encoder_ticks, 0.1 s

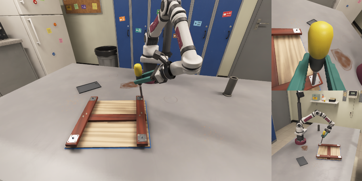R joints -27 51 83 -80 120 -88, 356 13 169, -27 -84 -47, -95 17 25, 29. Camera 867 158 434, -81 -26 -52, -29 96 -2
1738,2627,2994,1143,3410,1052,29

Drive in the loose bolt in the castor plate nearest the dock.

1743,2644,2969,1134,3427,1020,0
